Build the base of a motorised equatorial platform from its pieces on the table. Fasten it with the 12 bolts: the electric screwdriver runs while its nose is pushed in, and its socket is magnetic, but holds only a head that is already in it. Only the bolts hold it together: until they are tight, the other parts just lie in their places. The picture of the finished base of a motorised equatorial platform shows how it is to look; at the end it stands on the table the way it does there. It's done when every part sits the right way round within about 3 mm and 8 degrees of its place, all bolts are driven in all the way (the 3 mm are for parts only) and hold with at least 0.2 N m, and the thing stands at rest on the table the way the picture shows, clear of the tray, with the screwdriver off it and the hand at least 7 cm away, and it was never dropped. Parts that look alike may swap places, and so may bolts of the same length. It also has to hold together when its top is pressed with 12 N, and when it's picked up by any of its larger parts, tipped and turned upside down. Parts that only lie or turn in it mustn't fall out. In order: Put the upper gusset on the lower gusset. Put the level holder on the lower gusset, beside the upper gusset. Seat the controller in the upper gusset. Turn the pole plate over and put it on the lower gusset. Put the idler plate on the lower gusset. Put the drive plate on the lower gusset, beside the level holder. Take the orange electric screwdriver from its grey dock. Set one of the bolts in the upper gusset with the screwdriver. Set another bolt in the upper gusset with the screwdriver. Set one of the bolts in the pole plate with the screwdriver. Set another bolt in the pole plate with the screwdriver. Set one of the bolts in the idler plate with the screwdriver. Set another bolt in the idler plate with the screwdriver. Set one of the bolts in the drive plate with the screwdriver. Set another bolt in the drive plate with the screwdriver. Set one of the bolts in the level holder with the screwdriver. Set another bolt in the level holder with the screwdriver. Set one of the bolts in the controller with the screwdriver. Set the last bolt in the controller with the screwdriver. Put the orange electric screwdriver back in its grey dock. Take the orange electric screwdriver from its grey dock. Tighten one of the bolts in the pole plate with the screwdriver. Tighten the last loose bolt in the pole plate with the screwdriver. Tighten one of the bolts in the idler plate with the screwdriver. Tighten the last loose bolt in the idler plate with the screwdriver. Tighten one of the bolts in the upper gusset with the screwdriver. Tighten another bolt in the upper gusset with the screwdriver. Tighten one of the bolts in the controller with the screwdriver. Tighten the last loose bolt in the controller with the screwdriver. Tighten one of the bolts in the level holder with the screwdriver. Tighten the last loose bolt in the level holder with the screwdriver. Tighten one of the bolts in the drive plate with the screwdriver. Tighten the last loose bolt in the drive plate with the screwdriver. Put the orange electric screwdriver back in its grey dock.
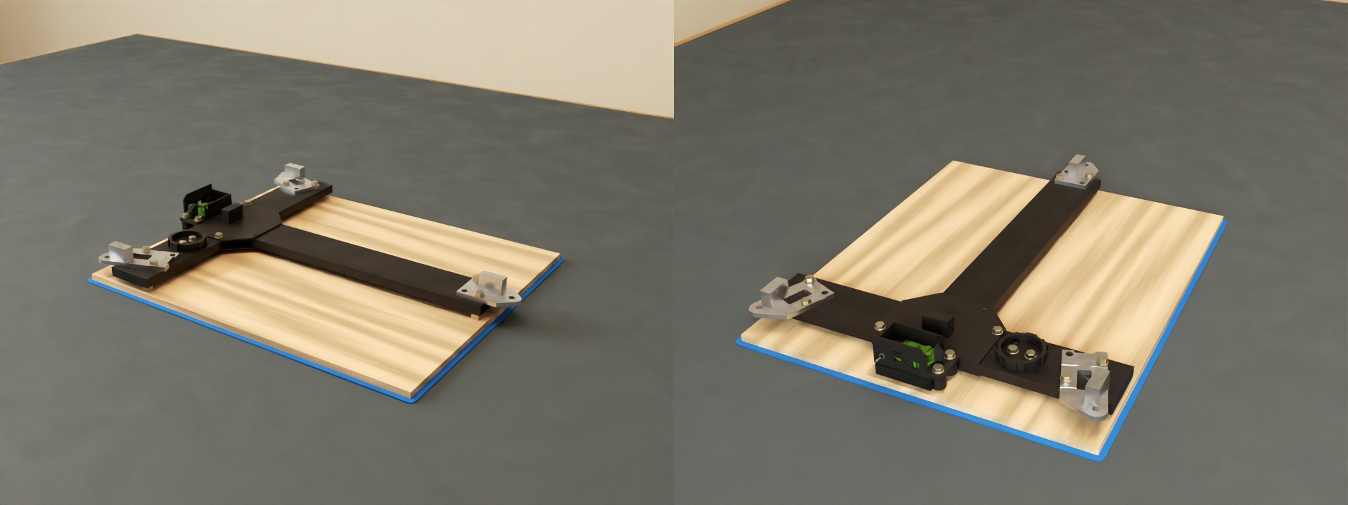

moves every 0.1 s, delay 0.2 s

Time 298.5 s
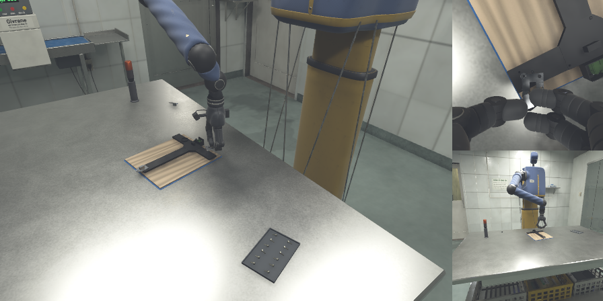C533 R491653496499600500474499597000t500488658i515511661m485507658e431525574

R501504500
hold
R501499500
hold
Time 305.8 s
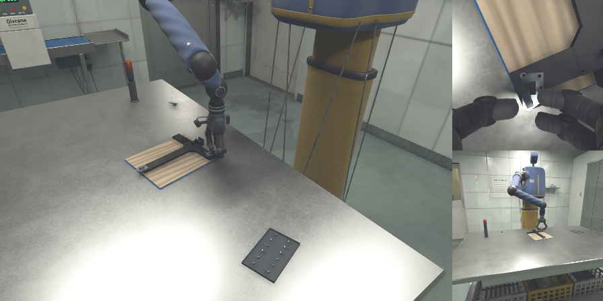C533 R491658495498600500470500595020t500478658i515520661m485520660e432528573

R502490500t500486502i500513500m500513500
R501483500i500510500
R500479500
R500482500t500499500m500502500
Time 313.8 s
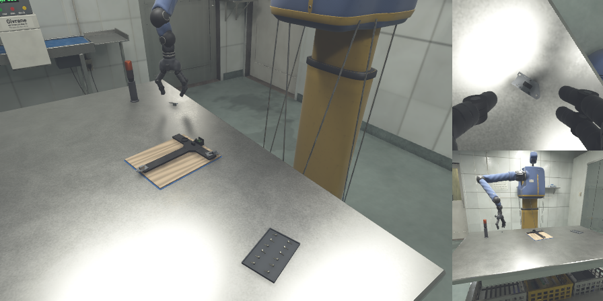C533 R431645622500600500599500488080t500448677i515550678m485550678e454488702

hold
hold
R501498500
hold
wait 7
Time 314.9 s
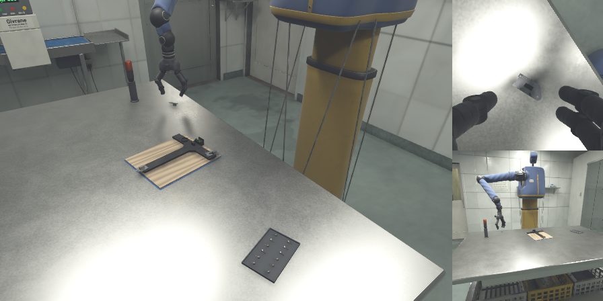C533 R431645622500600500599500487080t500448677i515550678m485550678e454488702

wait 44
R502499500500499500500t500504500i500496500m500496499
R501500500500495500500t500510491i500488488m500488487
R501503500500489500500t500512487
R501507501500479500500t500512484i500487485m500488485
R501511502500470500500t500511490i500494494m500494494
R500514502500462501500t500506500i500499501m500499501e495504494
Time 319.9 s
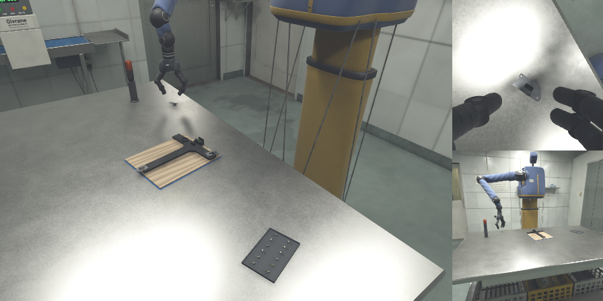C533 R431647622500600500600500500056t500459667i515538667m485538667e453489701

R499516502500458501500t500505503i500497501m500497501
R499515501500460500500t500508501i500492499m500492499
R501512502500466500500t500509497i500490496m500490496
R501508502499475501500t500508495i500487492m500487492
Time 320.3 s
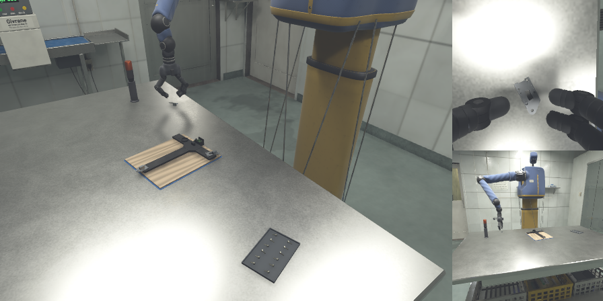C533 R430654623500600500584500555042t500469663i515533664m485533664e451492698

R501504501499485501500t500495497i500503498m500503498
R501501501500493500500i500506500
hold
Rt500497500
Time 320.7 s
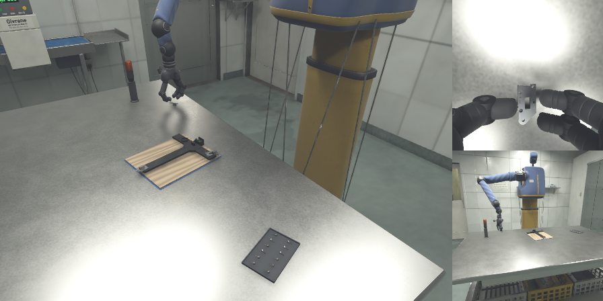C533 R430657624500600500562501578025t500476659i515523658m485523658e451492698

hold
hold
hold
hold
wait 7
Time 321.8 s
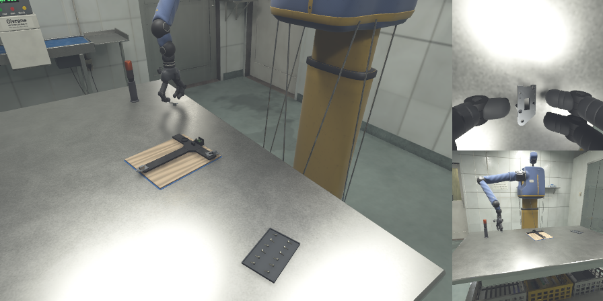C533 R430658624500600500561500579040t500468659i515530660m485530660e451493697

R501499499
R501501499
R501502500
R501503500
R502504499
R502504499
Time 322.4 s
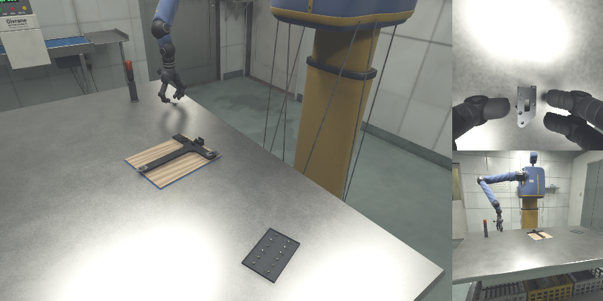C533 R429659624500600500561500579040t500468659i515530660m485530660e451493697

R501504499
R501504499
R502504499
R501503500
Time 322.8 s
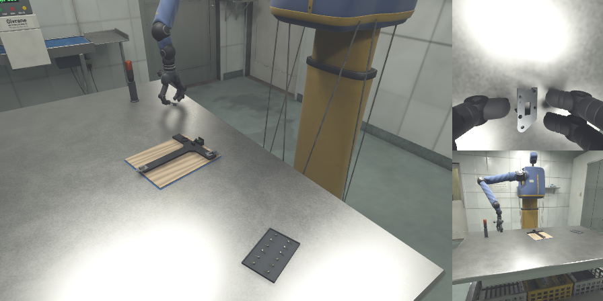C533 R430661623500600500561500579040t500468659i515530660m485530660e450495696

R501503500
R501503500
R501503500e496501496
R502502499
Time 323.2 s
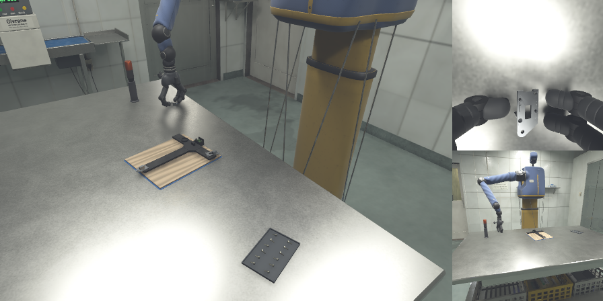C533 R430664623500600500561500579040t500468659i515530660m485530660e449496695

R501498499
hold
hold
hold
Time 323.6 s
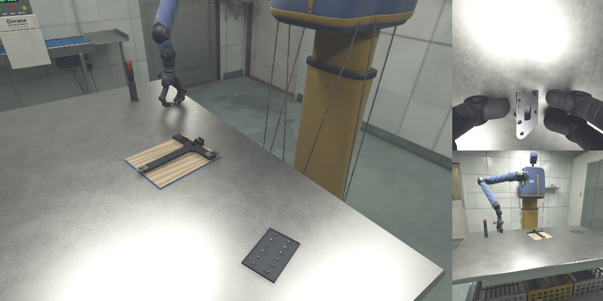C533 R430664623500600500561500579040t500468659i515530660m485531660e449496694

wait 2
Ri500501500
Rt500505500i500496500m500496500
Rt500504499i500499499m500499499
R501498500t500505498i500497499m500497499
Rt500506497i500496498m500496498
Rt500506498i500495499m500495499
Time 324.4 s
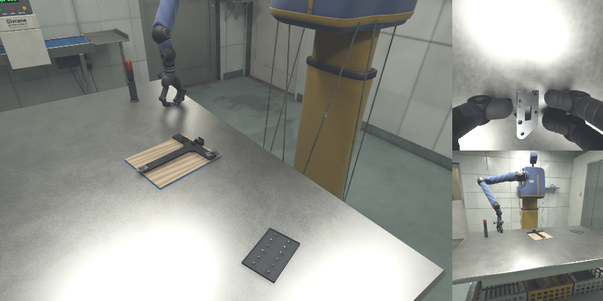C533 R430664623500600500561500579034t500472658i515528659m485529659e449496694

Rt500505499i500496499m500496499
Rt500503499i500497499m500497499
Rt500502500i500497500m500498500
Rt500499503i500498502m500498502
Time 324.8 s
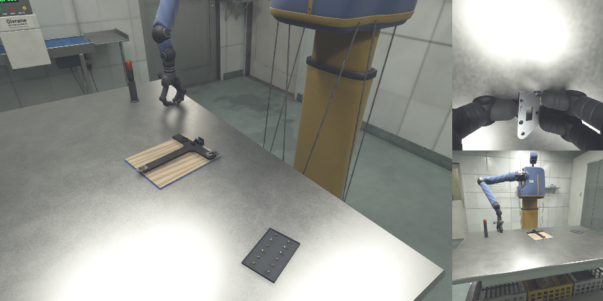C533 R430664623500600500561500579024t500478656i515524658m485524658e449496694

Rt500497503i500501502m500501502
Rt500499500i500500501m500499500
Rt500503499i500498499m500497499
Ri500497499
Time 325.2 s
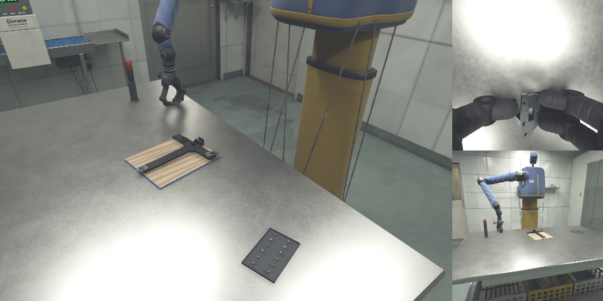C533 R430664623500600500561500579024t500477658i515523660m485523660e449496694

Rt500503499i500497499m500497499
Rt500503499i500497499m500497499
Rt500503499i500497499m500497499
Rt500503499i500497499m500497499
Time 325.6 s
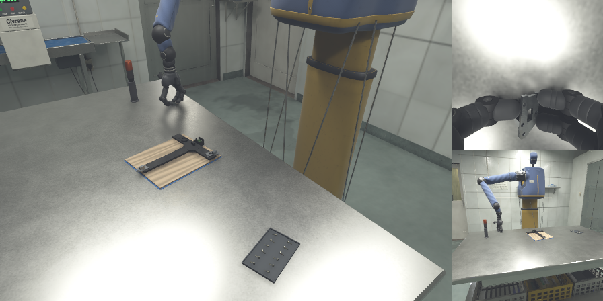C533 R430664623500600500561500579017t500480657i515520659m485520659e449496694

Rt500503499i500497499m500497499
Ri500497500m500497500
Rt500502500
hold
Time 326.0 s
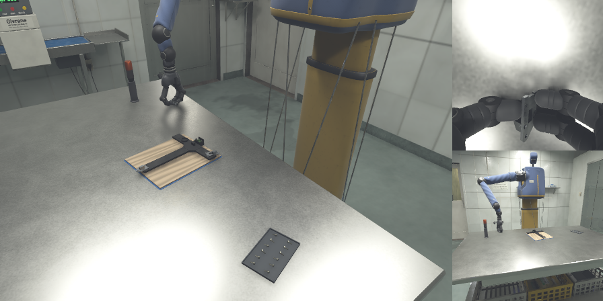C533 R430664623500600500561500579011t500484656i515517658m485517658e449496694

Rt500502500i500498500m500498500
Rt500503500i500497500m500497500
Rm500496499
Rt500504499i500497499m500496499
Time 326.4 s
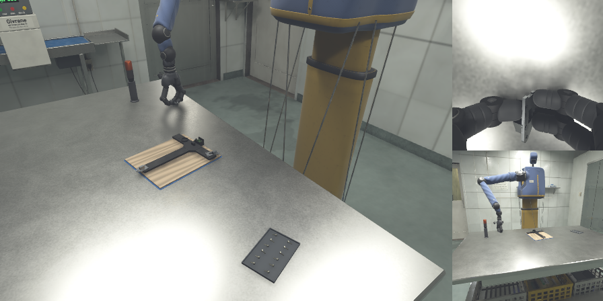C533 R430664623500600500561500579007t500486656i515515658m485516658e449496694

Ri500497499m500496499
Rt500503499i500497499
Rt500503500i500497500m500497500
Ri500497500
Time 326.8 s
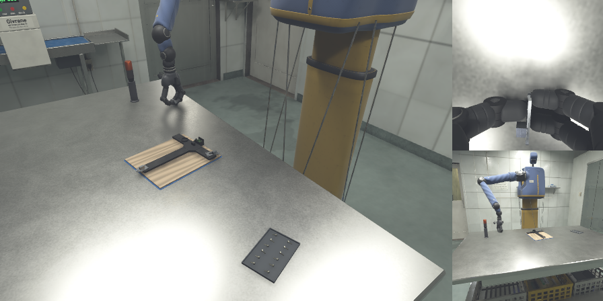C533 R430664623500600500561500579001t500489655i515512658m485512658e449496694

Rt500503499m500497499
Rt500504499i500496499m500496499
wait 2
Ri500495498
Rt500504498m500496498
hold
R502499500t500502499i500498499m500498499
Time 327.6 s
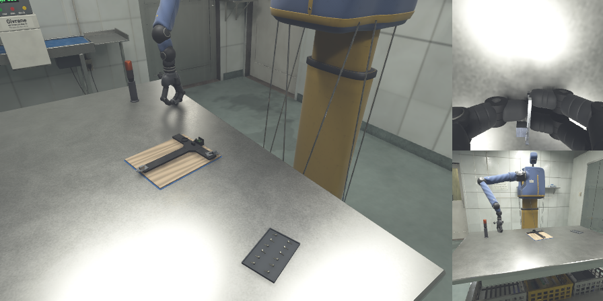C533 R430664623500600500561500579000t500490656i515511659m485511659e449495694

R503499502t500499500i500501500m500501500
R505498504t500498500i500502500m500502500
R506497505t500501500i500501500m500501500
R506495506t500499500i500501500m500501500
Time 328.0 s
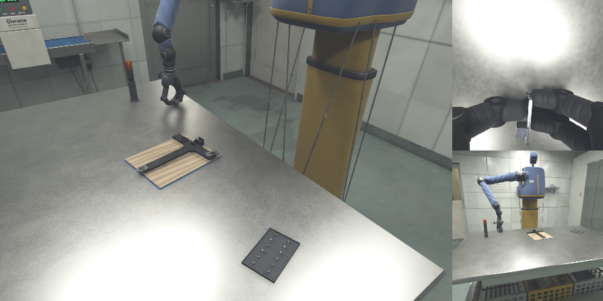C533 R430664624500600500561500579000t500489657i515512659m485512659e449495695

R507494507
R508495508t500488501i500510500m500510500
R508495509t500484502i500514501m500514501
R508496510t500491501i500508501m500508501
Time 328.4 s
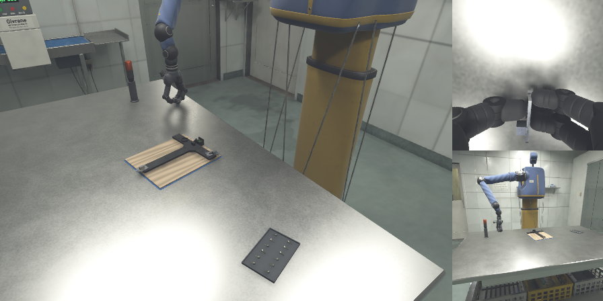C533 R433662627500600500561500579006t500486657i515515659m485515659e451493698

R508497509t500489502i500511501m500512501
R507496506t500489501i500511500m500511500
R503493502m500510500
R500488499t500494500
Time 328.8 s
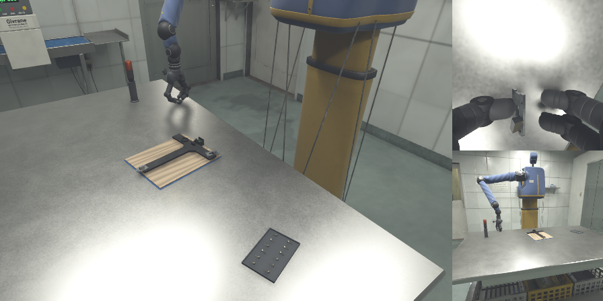C533 R435661631500600500561500579032t500472659i515527660m485527660e453492701

R498481497i500503501m500502501
R497476494t500495507i500510514m500510514
R494473490t500485517i500516518m500516518
R493475490
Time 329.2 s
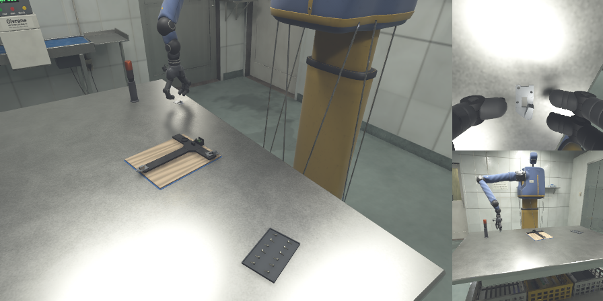C533 R435655630500600500561500579049t500464659i515535661m485535661e455489703

R496482492
R498489495t500495503
Rt500499500
hold
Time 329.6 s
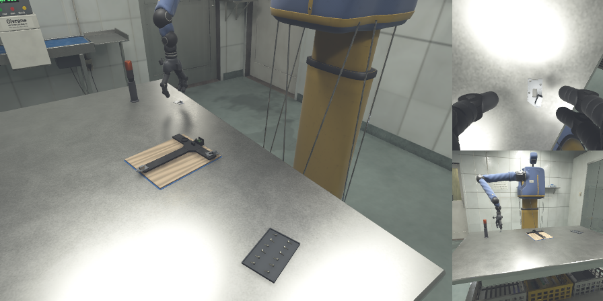C533 R432647627500600500561501579079t500449677i515551678m485550678e456486704

hold
hold
hold
Rt500499500
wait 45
Rt500503500i500497500m500497500
R502500499500503500500t500510493i500489490m500489490
R504503499500508500500t500512487i500488487m500488487
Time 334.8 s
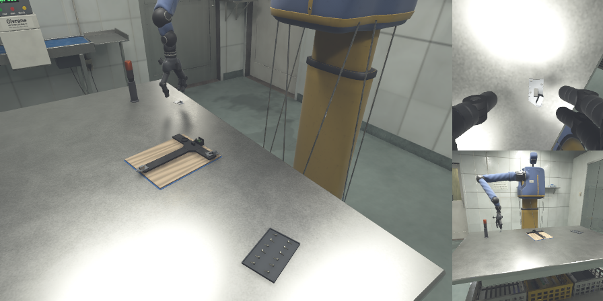C533 R432646626500600500561500579079t500448676i515550678m485550678e456486704

R508508500501515500500t500512484i500487484m500487484
R511511500501523501500t500511488i500489490m500489490
R512514499500530501500i500491495m500495495e496506495
R513517499500534500500i500498499m500498499
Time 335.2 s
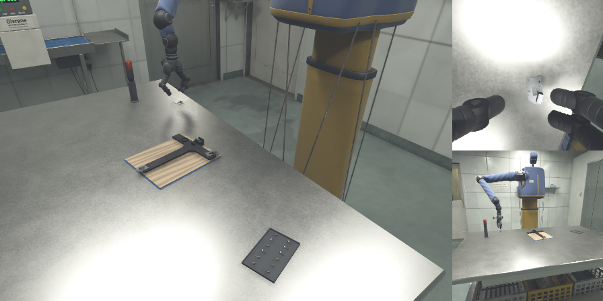C533 R434649626500600501574500568050t500462662i515535663m485535663e455488703

R512516499500533500500t500503500i500498500m500497500
R511514500500529500500t500500503m500499500
R507509500500522500500t500497504i500495498m500494498
R504505499500514500500t500501500i500499500m500498500
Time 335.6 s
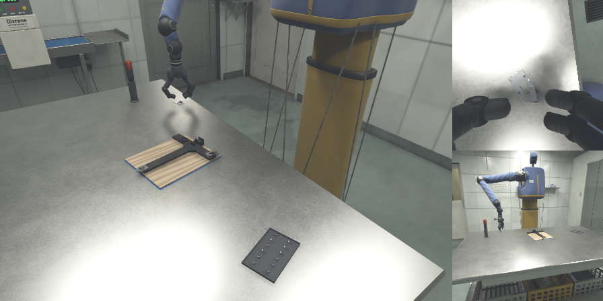C533 R439657626500600501598500520038t500469659i515529660m485530660e453492701

R502502499500507500500m500499500
hold
hold
hold
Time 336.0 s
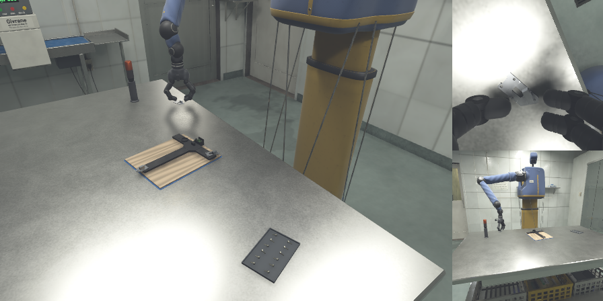C533 R440659626501600501600499506036t500469659i515528660m485527660e453493700

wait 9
R501499500t500507500i500493500m500493500
R501501500t500502500i500499500m500499500
R502502500t500502499i500498499m500498500
R502503500t500503498i500497499m500497499
R501503500t500505497i500495498
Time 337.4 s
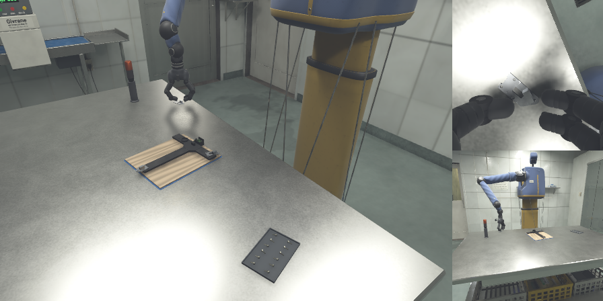C533 R440660626501600501600499507028t500474659i515524660m485524660e453493700

R501503500
R501503499t500503499i500497499m500497499
R501503499t500502500i500498500
R501503499i500498500m500498499
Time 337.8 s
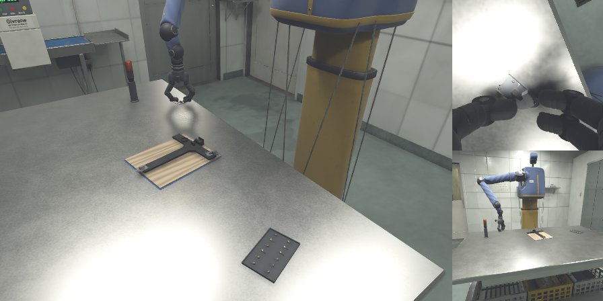C533 R440662626501600501600499507021t500477656i515521659m485522659e452495699

R501502499t500502500i500498500m500498500
R501501500t500502500i500498500m500497500
R501500500t500502500i500498500
R501498500t500502500i500498500m500497500
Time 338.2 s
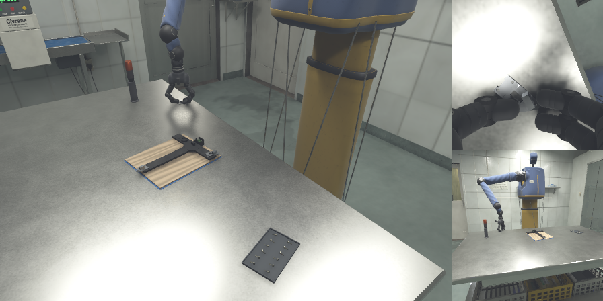C533 R440664626501600501600499507017t500479656i515519658m485519659e452496698

Rt500502500i500498500
Rt500502500i500498500m500498500
Rt500502500i500497500m500498500
Rt500502500m500498500
Rt500502500i500498500m500498500
Rt500498502i500503501m500502501
Rt500502502i500498502m500498502
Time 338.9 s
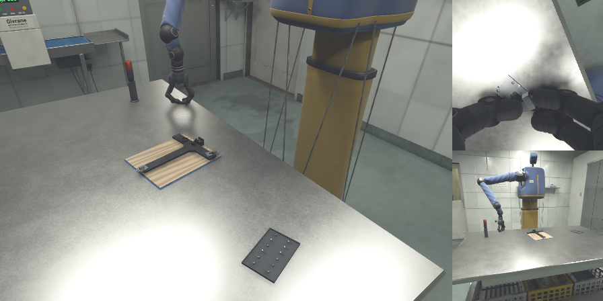C533 R440664626501600501600499507008t500483656i515514658m485515658e452496698

R502497500t500503502i500497502m500497502
Ri500496501m500496501
R501498499t500504501i500495500m500495500
Rt500504500i500495500m500494500
Rt500504500i500499500
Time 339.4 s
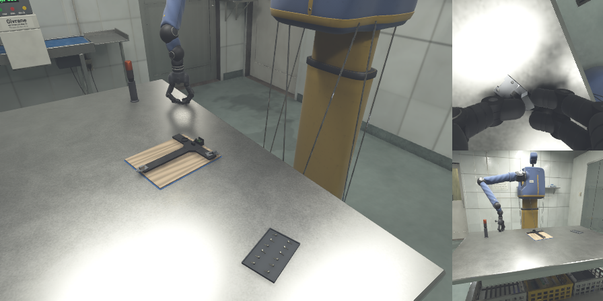C533 R440663626501600501600499507004t500486658i515512660m485512661e452495699

Rt500500499i500498498m500500499
Rt500502497i500497497m500500498
Rt500503497i500495497m500499498
hold
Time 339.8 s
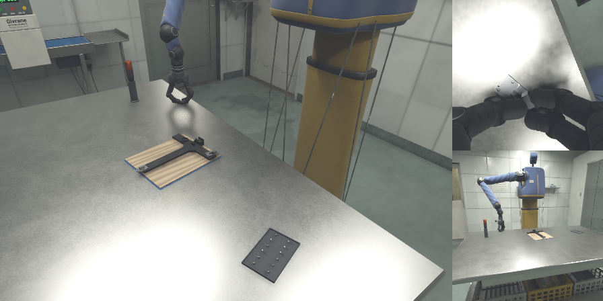C533 R440663626501600501600499507000t500488659i515512661m485507660e452495699

Rt500504498i500495498m500498499
hold
Ri500494498
Rt500504498
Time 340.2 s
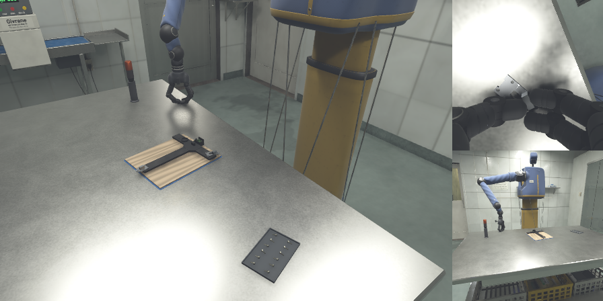C533 R440663626501600501600499507000t500488658i515511660m485506659e452496698

Ri500494497
Rt500505497m500499500
hold
R501498500
R502495500
R502491500
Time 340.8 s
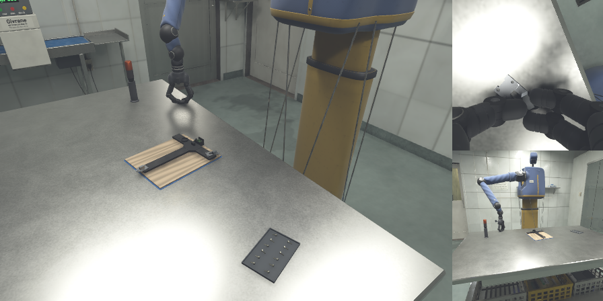C533 R440663626501600501600499507000t500488659i515511661m485505658e452495699

R502489500
R501490500
R501493500
hold
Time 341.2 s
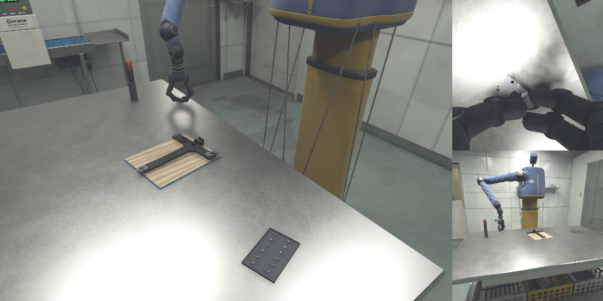C533 R440661626501600501600499507000t500488659i515511661m485505658e453494700

hold
hold
hold
hold
hold
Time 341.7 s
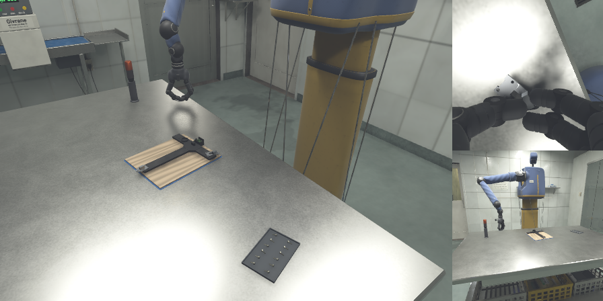C533 R440659626501600501600499507000t500488659i515511661m485505658e453493700

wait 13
Ri500493497
hold
hold
hold
hold
hold
hold
hold
hold
hold
hold
hold
Rt500505498i500493496
hold
hold
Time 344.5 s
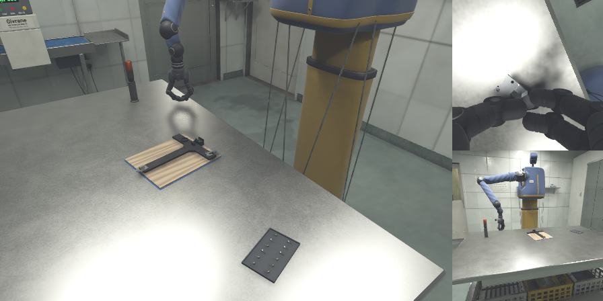C533 R440659626501600501600499507000t500488659i515511661m485505658e453493700

hold
R501497499
R501494499t500504497
R501491499
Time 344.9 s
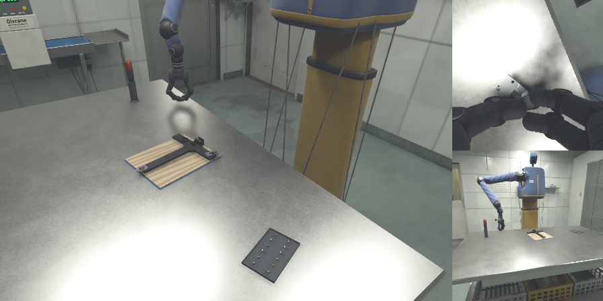C533 R440659626501600501600499507000t500488659i515511661m485505658e453493700

R502486497500499501500
R502482493500496501500
R503482486500492500500
R504484477500488499500
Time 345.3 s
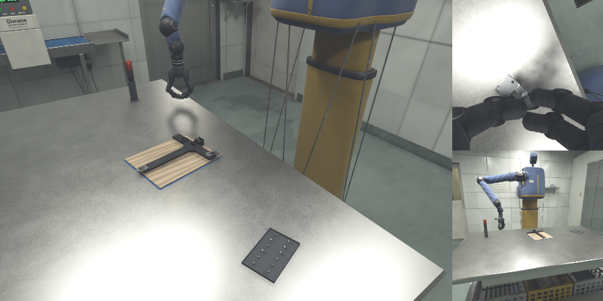C533 R440655625500600501600500508000t500488659i515511661m485505658e454492702

R504489467500483500500
R505493459500479500500
R507497454501476500500e477514468
R507498452501475500500
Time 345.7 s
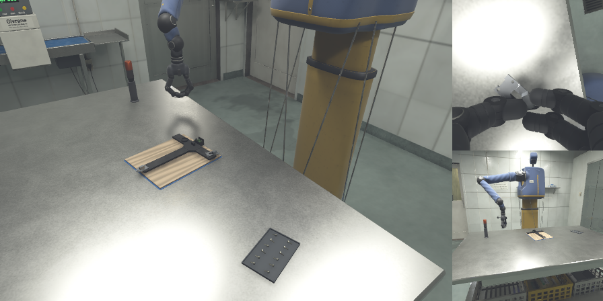C533 R442649614500600500595500530000t500488659i515511661m485505658e452492699

R508499452500474500500
R508499453500474500500
R508499453500474500500e478513460
R508498453500475500500
